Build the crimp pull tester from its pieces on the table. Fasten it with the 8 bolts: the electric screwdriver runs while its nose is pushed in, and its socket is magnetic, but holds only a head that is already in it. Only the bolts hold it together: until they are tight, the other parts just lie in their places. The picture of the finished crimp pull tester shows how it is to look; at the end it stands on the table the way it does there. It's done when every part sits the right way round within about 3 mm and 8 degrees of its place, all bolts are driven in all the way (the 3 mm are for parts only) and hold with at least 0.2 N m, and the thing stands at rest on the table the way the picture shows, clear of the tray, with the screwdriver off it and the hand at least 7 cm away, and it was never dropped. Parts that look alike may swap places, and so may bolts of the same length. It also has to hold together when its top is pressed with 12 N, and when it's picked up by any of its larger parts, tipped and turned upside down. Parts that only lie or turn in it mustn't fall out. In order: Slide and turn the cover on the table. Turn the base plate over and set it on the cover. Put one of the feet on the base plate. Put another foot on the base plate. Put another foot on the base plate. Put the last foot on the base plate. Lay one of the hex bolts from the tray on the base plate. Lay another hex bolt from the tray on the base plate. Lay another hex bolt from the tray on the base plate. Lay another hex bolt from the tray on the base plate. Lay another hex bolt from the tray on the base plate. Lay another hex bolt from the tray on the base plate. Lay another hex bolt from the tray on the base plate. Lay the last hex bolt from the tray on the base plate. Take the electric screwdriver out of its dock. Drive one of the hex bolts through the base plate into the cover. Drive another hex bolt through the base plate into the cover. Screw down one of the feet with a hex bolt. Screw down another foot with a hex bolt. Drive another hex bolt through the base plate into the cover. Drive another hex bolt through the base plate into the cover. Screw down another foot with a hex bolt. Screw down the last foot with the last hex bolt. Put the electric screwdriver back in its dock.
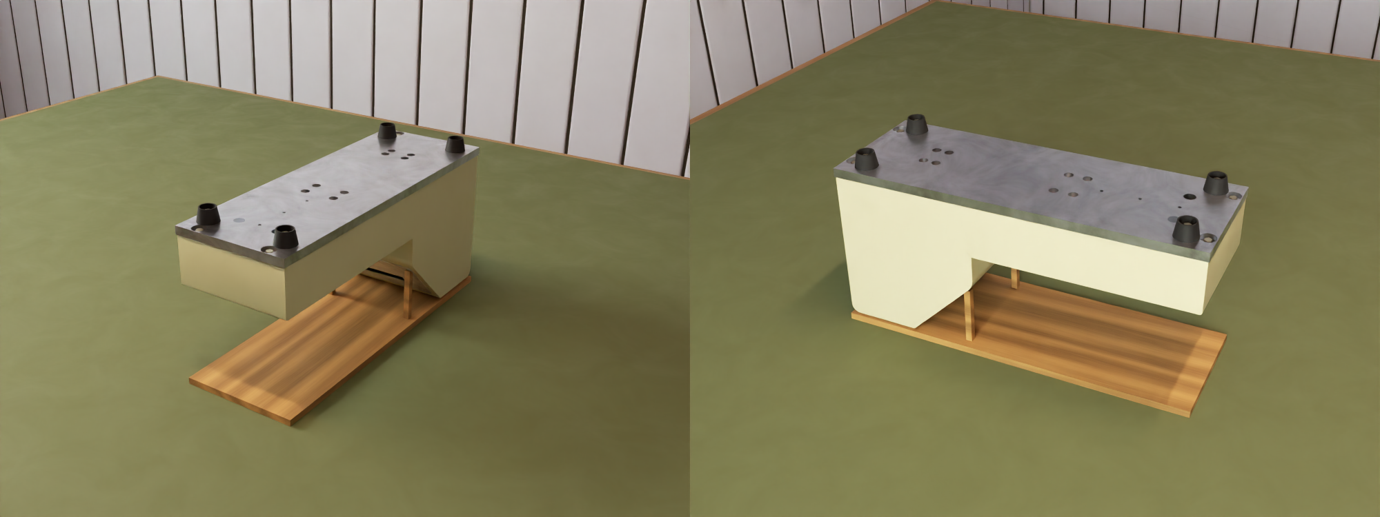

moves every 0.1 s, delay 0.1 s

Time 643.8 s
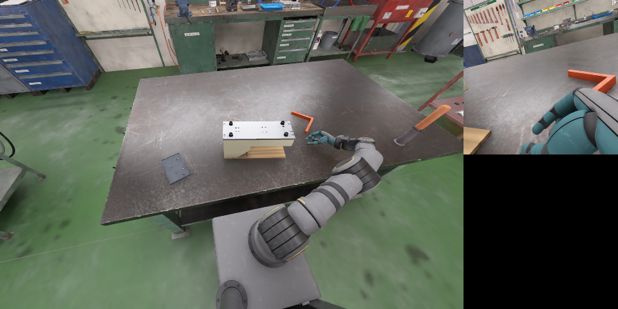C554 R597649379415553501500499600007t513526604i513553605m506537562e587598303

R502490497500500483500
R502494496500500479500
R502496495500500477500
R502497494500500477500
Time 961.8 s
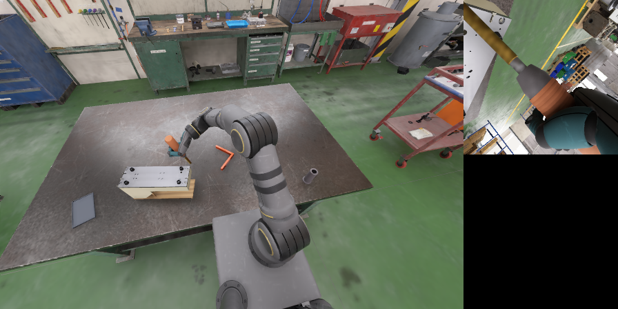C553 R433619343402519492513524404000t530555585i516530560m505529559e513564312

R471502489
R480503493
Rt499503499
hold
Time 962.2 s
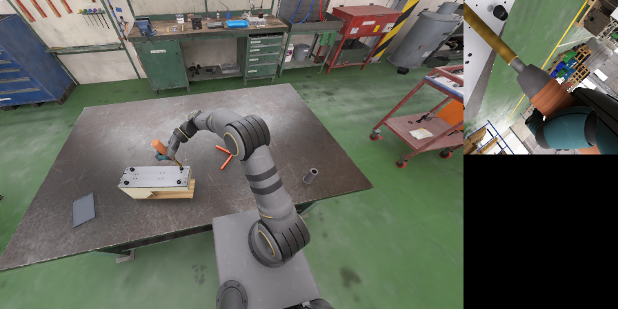C553 R424620340402519492513524404000t530555585i517530560m505529559e509565312

hold
hold
Rt498503498
Rm499510488
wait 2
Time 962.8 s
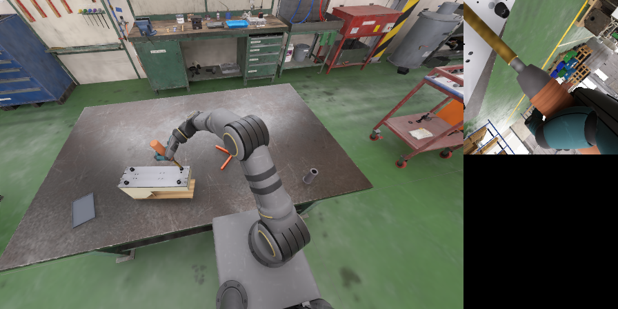C553 R423620340402519492513524404000t530555585i517530560m504529559e508566312

hold
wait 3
Rm501510488
hold
hold
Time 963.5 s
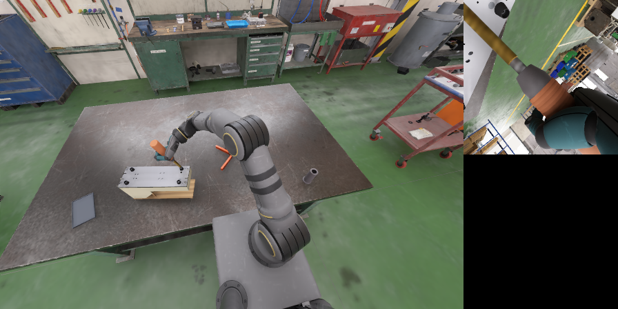C553 R423620340402519492513524404000t530555585i517530560m505529559e508566312

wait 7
Rm499510488
hold
hold
R501499500
R501500500
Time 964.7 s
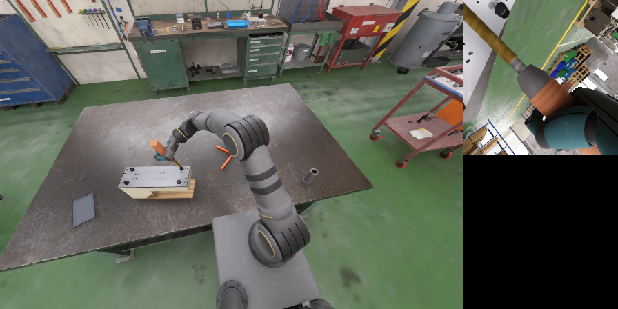C553 R423620340402519492513524404000t530555585i517530560m504529559e508566312

R500501500
R500502500
R500502500m501510488
R501503500t499504498
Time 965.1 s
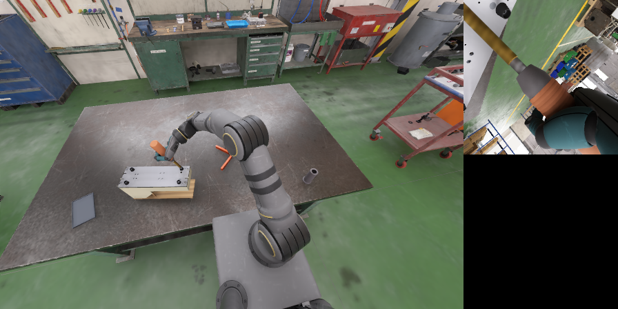C553 R423621340402519492513524404000t530555585i517530560m504529559e508566312

R502503500
R502503500
R502502500i501508486
R502502500
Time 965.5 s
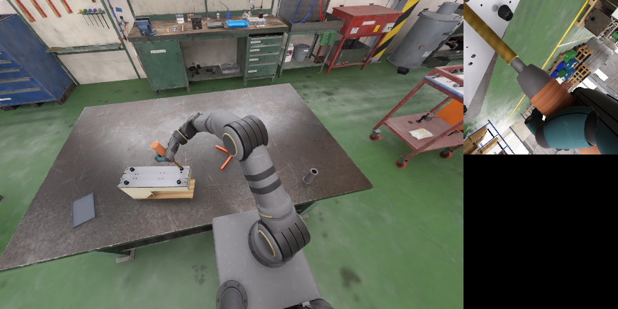C553 R423622339402519492513524404000t531555585i517530560m505529559e508567312

R502502500
R501502500
R501502500
R501502500t498503498
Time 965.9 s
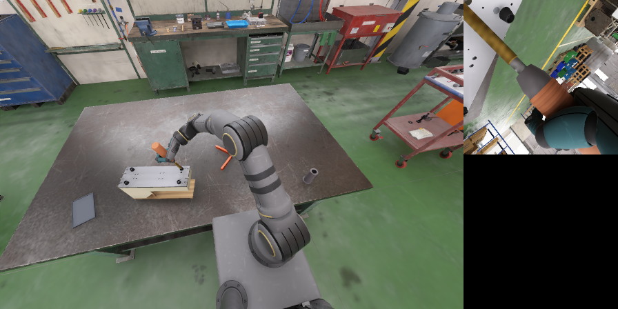C553 R423623339402519492513524404000t530555585i516530560m505529559e508567313

R502502500
R501499500m499510488
hold
R501498501i502508486
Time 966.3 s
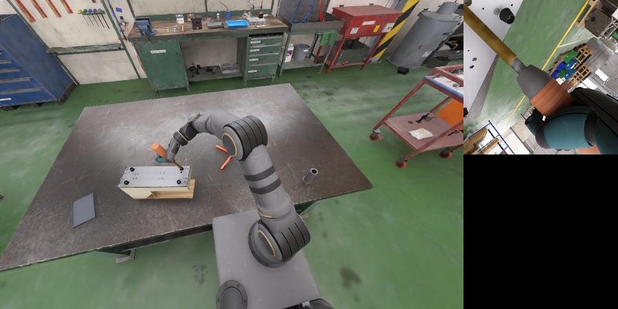C553 R423623339402520492513524404000t530555585i516530560m504529559e508567313

hold
hold
hold
hold
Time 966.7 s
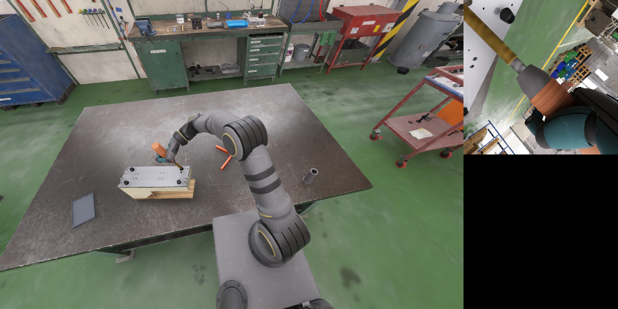C553 R423623339402519492513524404000t530555585i516530560m504529559e508567313

R501499500m501510488
R501500500500500500500
R501500499
R502500500499500500500
R503499504497500501500
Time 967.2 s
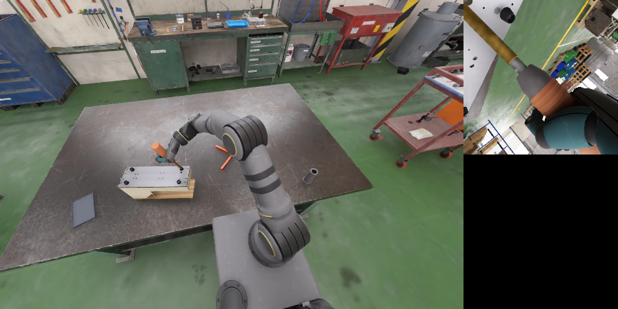C553 R423623339402519492512524404000t530555585i516530560m505529559e508567313

R505498508494500503500
R507497511492500504500
R508498512491500505500
R508498513491500505500
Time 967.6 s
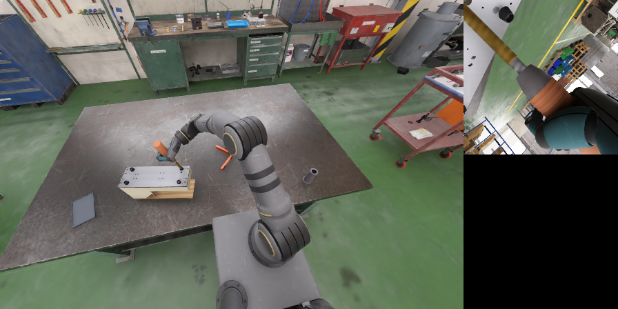C553 R424622341402517491512520403000t530555585i516530560m505529559e508569315

R508499513491500505500
R507499513490500505500
R507499512491500505500
Rm500510488
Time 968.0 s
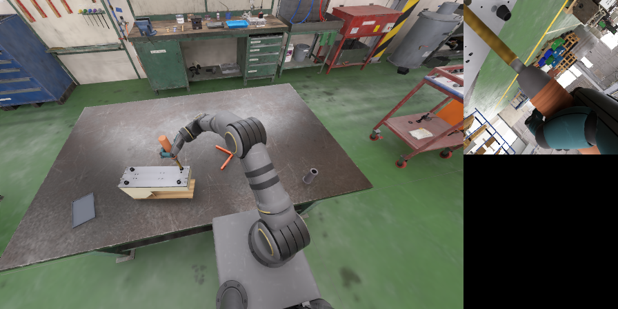C553 R426621345401511490511511401000t530555585i516530560m505529559e509573319

R504500505t498504498
hold
R501500501499500501500
hold
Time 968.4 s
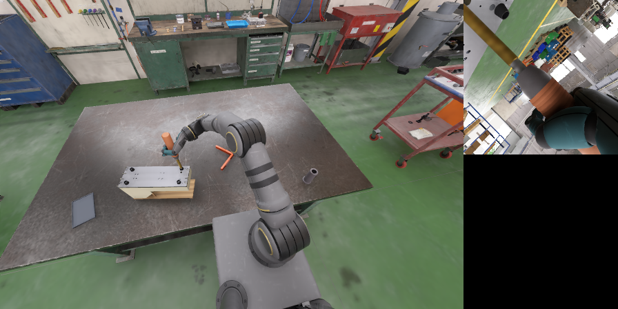C553 R427621347401508489511506401000t530555585i516530560m505529559e509575320

hold
R501501500
Re509502505
hold
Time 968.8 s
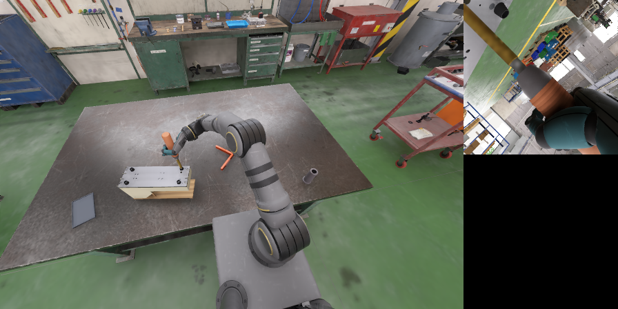C553 R427621347401507489511506401000t530555585i516530560m505529559e510575321

R501500500
hold
R501500500
hold
hold
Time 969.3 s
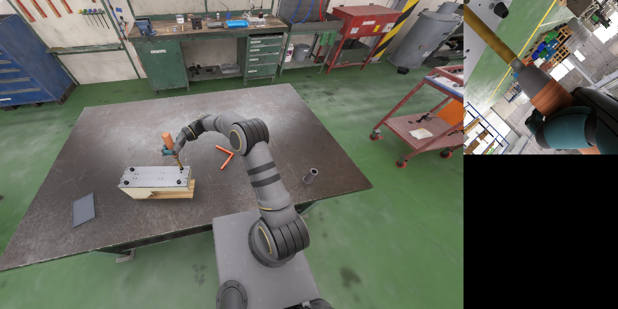C553 R427621347401507489511506401000t530555585i516530560m505529559e512576322

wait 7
R503499500
R506498500
R509498501
R511498501t499504498
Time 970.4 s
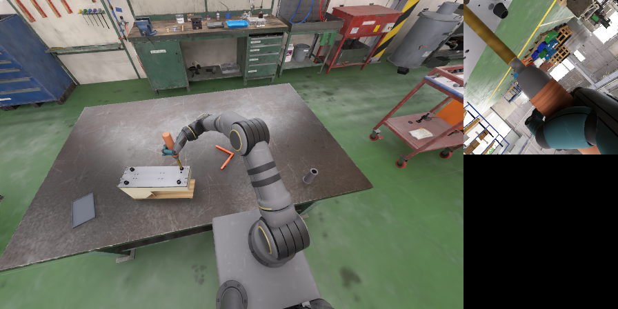C553 R428621347401507489511506401000t530555585i516530560m505529559e512575322

R509498501
hold
hold
hold
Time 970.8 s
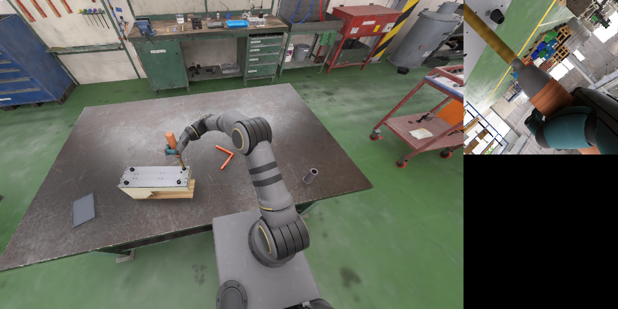C553 R430620348401507489511506401000t530555586i517530560m505529559e513574322

hold
Rm499510488
hold
hold
hold
Rm500510488
hold
hold
hold
hold
Rm501510488
hold
Rt498504497
hold
hold
hold
Rt498503498
hold
hold
hold
Rt498503499m499510488
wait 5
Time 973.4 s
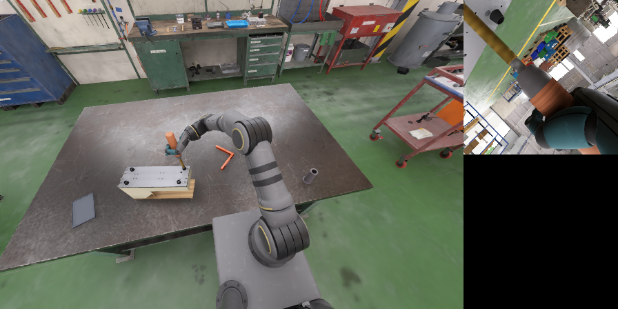C553 R431620348401506489511506401000t530555586i517530560m505529559e513574322

hold
hold
Rm501510488
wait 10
Rm499510488
hold
hold
hold
hold
R502498499
R503498499
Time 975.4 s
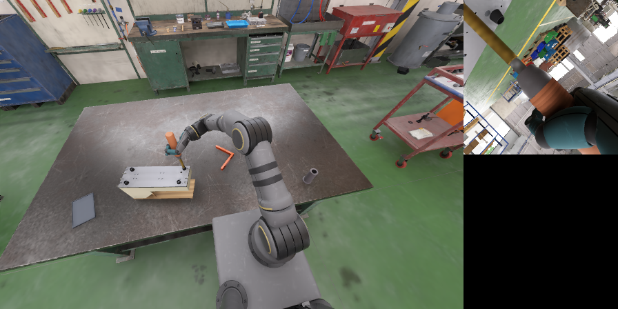C553 R431620347401506489511505401000t530555586i517530560m504529559e513574321

hold
Rt499504498m501510488
hold
hold
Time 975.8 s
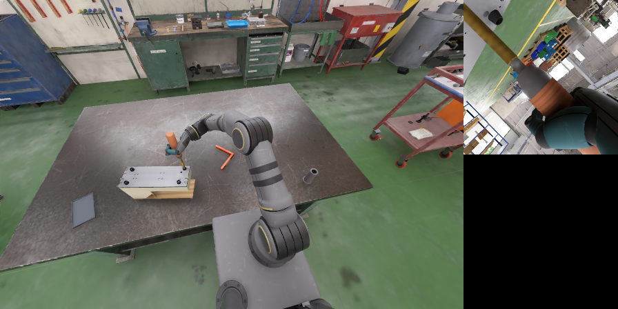C553 R431620347401506489511506401000t530555586i517530560m505529559e514574321

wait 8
Rm499510488
hold
hold
Rt498504497
hold
hold
Rm500510488
hold
Rt498503498
hold
Rm501510488
hold
hold
Rt498503499
hold
hold
Rm500510488
hold
hold
hold
hold
hold
Rm499510488
hold
hold
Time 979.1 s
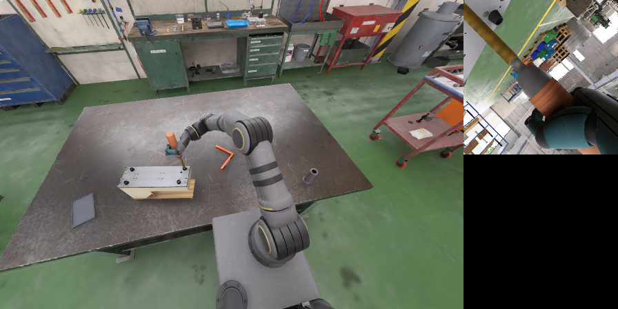C553 R431620347401506489511506401000t530555586i517530560m504529559e514574321

hold
Rt499503498
hold
hold
hold
Rm501510488
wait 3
R501500500
R501501500
R501502500
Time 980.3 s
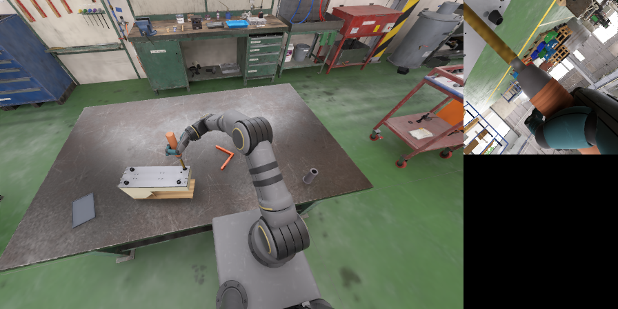C553 R431620347401506489511506401000t530555585i517530560m505529559e514574321

R501503500
R501503500
R501504500
R501503501m499510488
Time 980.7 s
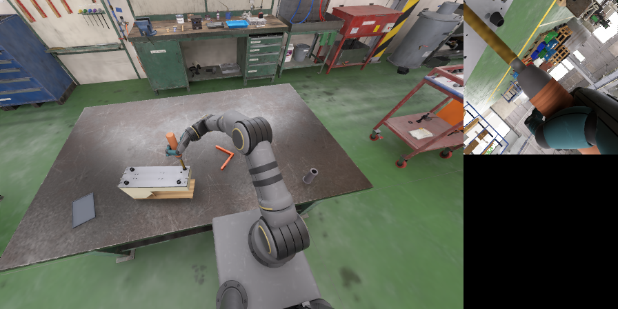C553 R431621347401507489511506401000t530555585i517530560m505529559e513574322

hold
hold
hold
hold
